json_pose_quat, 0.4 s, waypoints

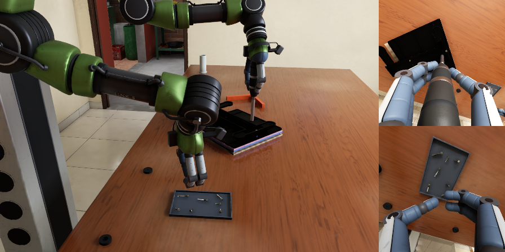R 361 -165 81, 0 0 -100, 35 -94 0, 10, tips 0 -14 130, 12 13 131, -12 13 131. L 565 180 194, 1 2 -100, 18 -98 -1, 20, tips 0 20 144, 12 -16 146, -12 -17 146. Base. Camera 378 -781 511, -2 90 -42, 100 2 -2
{"right": {"position": [0.361, -0.165, 0.081], "rotation": [0.001, 0.984, 0.180, -0.001], "gripper": 0.010, "thumb": [0.000, -0.014, 0.130], "index": [0.012, 0.013, 0.131], "middle": [-0.012, 0.013, 0.131]}, "left": {"position": [0.565, 0.180, 0.194], "rotation": [0.007, -0.996, -0.091, -0.006], "gripper": 0.020, "thumb": [0.000, 0.020, 0.144], "index": [0.012, -0.016, 0.146], "middle": [-0.012, -0.017, 0.146]}, "base": [0.000, 0.000, 0.000]}

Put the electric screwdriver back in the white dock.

{"right": {"index": [0.012, 0.013, 0.130], "middle": [-0.012, 0.013, 0.130]}, "left": {"position": [0.565, 0.180, 0.195], "gripper": 0.004, "thumb": [0.000, -0.011, 0.128], "index": [0.012, 0.006, 0.136], "middle": [-0.012, 0.008, 0.134]}}
